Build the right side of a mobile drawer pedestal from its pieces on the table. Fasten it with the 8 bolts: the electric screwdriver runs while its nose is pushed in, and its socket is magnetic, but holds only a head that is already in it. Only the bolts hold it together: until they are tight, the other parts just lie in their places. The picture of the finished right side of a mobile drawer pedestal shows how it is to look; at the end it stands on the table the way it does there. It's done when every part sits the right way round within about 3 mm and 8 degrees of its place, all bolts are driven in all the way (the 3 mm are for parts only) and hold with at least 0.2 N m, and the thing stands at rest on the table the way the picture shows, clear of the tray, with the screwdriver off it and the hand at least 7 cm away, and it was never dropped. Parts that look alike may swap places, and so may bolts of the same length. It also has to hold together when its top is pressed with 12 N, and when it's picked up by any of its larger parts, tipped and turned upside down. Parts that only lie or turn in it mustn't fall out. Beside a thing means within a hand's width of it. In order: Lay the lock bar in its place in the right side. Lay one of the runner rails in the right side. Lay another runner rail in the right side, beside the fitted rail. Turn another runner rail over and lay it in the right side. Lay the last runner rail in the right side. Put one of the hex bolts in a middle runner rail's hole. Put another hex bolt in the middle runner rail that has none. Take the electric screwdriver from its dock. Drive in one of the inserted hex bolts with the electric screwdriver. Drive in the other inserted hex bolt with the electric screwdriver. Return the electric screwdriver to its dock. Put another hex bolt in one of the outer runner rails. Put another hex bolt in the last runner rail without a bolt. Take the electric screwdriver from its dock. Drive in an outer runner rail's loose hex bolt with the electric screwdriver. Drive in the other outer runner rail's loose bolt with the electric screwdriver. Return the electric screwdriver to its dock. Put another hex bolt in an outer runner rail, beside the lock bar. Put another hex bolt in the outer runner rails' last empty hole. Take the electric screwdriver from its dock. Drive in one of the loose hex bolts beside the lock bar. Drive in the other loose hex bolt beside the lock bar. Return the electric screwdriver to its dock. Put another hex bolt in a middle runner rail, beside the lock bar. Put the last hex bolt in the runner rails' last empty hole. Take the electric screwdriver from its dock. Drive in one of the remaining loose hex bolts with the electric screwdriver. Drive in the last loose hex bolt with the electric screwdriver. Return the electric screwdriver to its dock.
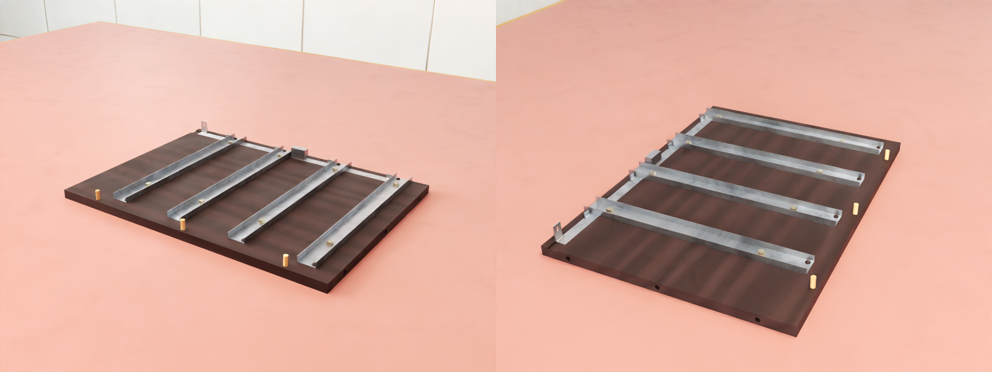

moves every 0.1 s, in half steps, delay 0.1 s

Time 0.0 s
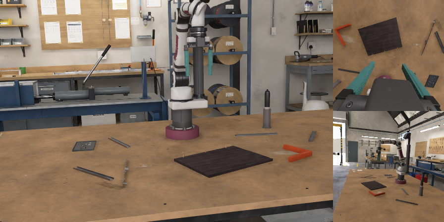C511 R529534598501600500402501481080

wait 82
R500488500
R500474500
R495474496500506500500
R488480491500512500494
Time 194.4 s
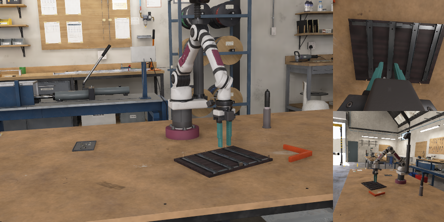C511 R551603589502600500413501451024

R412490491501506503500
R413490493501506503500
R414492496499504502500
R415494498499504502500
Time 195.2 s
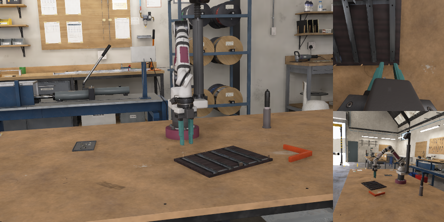C511 R513599586502600500409502458027

R418496508499504502493
R417496510499506502500
R416498514501506503500
R417498516501506503500
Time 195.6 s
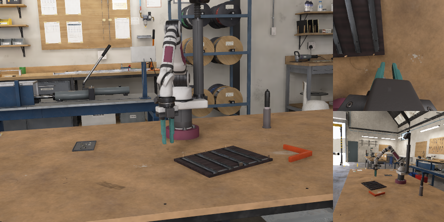C511 R495598588501600500408501462020

R416498518
R416500518499504502500
R417500523499506502497
R418500525501506503507
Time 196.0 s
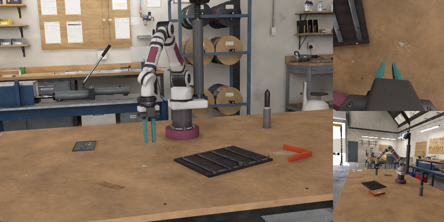C511 R477598592501600500406501465020

R417502527501506503500
R416502531501506503500
R415502533
R417504535499504502500
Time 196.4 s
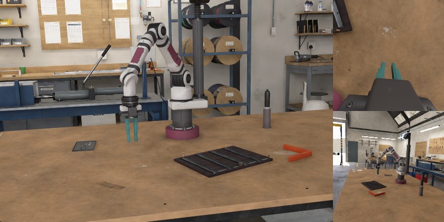C511 R456598599501600500405501469017

R418504538499506502503
R418504542501506503500
R418506544501506503494
R418508548
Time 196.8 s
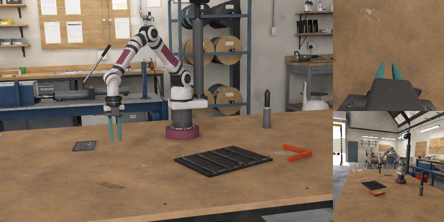C511 R438599608501600499404501474020

R417506552501504503493
R417506557501506503500
R418508559501506503500
R419510562501506503500
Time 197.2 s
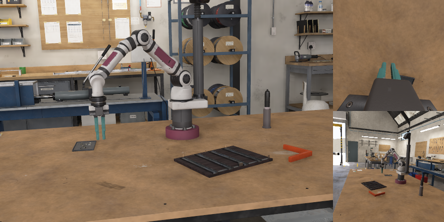C511 R422600618501600499403501477013

R422510565501506503500
R426510568501504503503
R434508563502504501500
R452506548
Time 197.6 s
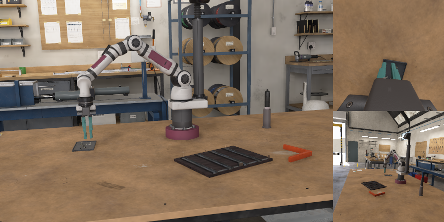C511 R404602633501600500402501481016

R470506529501502503496
R484504513
hold
hold
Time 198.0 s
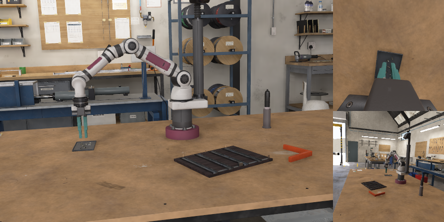C511 R400603637501600500402501481012

hold
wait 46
R500490500
R500478500
R497474507498500499500
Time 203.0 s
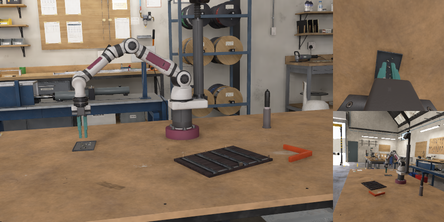C511 R400602637500600500402500481012

R494476521494498498500
R487494540491494497500
R478520560489492496500
R474536571486492497500
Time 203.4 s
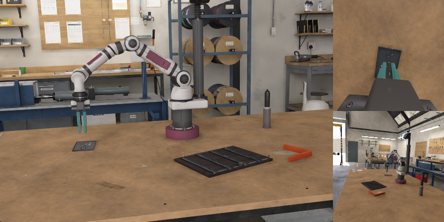C511 R399598642502600496402501479012

R475542574484492496500
R479542563488494498500
R484542543492496499500
R492534522496498500500
